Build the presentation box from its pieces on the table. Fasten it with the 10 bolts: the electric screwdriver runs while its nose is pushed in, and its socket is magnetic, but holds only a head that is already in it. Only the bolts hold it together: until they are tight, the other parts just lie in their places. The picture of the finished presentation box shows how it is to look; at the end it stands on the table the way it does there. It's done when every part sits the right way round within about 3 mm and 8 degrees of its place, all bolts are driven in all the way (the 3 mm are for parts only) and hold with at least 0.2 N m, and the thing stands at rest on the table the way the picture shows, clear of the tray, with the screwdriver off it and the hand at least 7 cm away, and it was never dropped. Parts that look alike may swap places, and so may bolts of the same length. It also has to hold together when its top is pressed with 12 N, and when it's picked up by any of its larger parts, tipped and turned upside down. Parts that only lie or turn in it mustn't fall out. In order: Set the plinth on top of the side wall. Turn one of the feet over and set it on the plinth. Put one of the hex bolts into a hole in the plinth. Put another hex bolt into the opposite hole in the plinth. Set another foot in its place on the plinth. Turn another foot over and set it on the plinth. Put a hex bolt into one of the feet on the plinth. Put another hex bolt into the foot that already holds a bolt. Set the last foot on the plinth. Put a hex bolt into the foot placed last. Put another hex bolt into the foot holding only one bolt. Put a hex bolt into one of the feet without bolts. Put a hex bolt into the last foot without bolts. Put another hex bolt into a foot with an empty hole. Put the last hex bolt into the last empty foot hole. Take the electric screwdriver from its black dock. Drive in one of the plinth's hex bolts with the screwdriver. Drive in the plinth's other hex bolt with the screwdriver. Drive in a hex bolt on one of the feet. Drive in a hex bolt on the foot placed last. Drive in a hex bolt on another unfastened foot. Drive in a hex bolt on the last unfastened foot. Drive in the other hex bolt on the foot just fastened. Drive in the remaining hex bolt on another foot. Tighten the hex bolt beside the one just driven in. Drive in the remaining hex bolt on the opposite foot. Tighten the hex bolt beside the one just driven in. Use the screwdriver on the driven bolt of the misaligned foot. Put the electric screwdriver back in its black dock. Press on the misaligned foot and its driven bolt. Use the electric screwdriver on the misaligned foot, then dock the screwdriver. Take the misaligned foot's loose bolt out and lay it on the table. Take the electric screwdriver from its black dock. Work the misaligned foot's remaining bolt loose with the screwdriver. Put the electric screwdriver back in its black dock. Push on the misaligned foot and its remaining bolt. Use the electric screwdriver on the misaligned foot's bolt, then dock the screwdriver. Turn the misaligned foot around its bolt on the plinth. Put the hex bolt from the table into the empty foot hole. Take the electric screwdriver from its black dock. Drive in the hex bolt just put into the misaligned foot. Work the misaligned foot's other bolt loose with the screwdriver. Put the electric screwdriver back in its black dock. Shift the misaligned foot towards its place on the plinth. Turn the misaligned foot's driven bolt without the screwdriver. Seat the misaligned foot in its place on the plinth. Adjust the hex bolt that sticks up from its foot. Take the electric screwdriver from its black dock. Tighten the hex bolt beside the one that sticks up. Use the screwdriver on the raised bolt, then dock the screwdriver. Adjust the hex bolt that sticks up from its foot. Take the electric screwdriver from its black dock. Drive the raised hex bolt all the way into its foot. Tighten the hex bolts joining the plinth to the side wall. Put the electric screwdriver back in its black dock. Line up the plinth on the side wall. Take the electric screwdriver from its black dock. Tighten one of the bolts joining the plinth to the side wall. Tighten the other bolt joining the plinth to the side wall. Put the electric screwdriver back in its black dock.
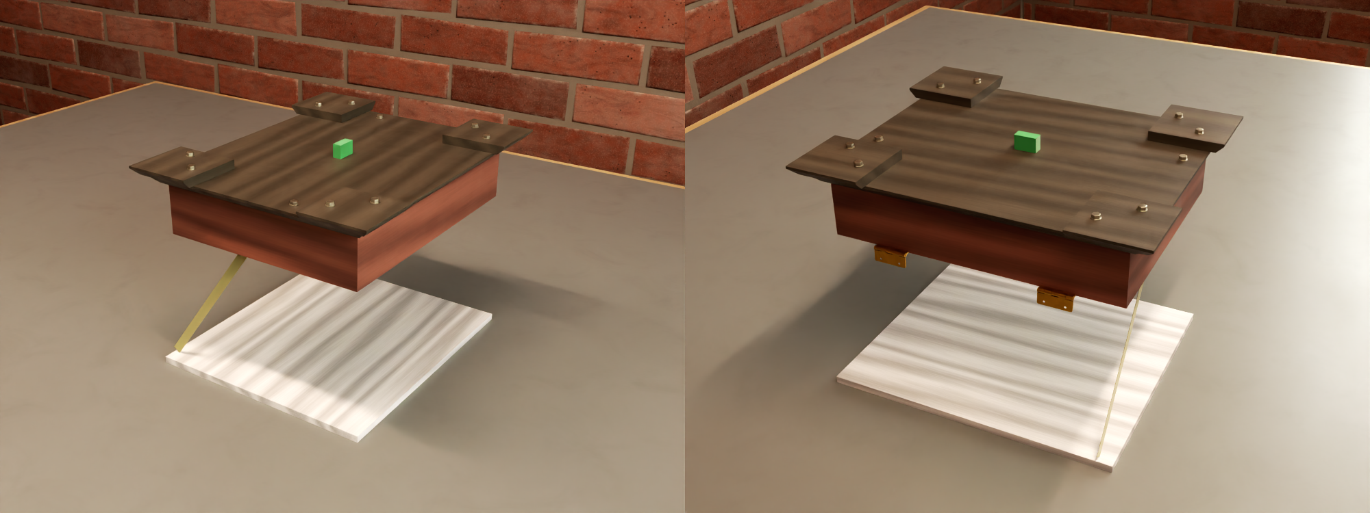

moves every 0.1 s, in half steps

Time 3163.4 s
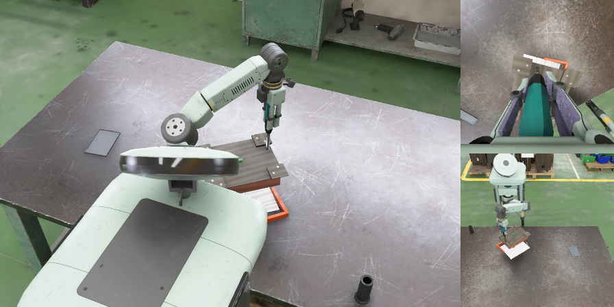C544 R528779584499600500542501409027e458754541

R501496496500614500500
R502496498500614500500e496500499
R500498498500614498500e493492495
R497498496500614498500
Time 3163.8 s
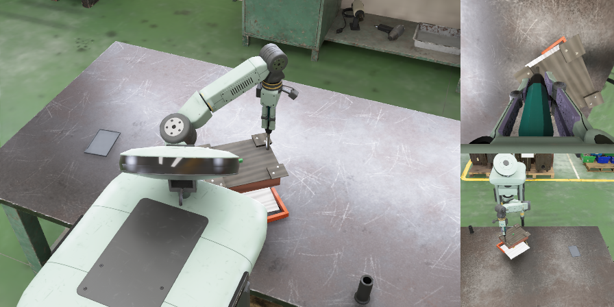C544 R528779584500600501463501407027e457753541

R500496498500616500500e496500499
R500496498500616500500e495496497
R498496498500614498500
R498496498500616498500e496500499
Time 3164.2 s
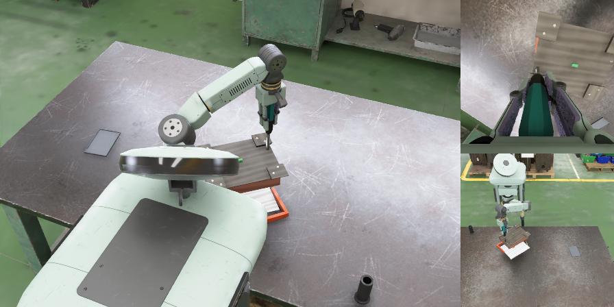C544 R527779584501600501406501465027e456754541

R498496500500614500500e497496496
R498496498500614500500
R498496498500614500500e499508504
R498496500500616498500e498496498
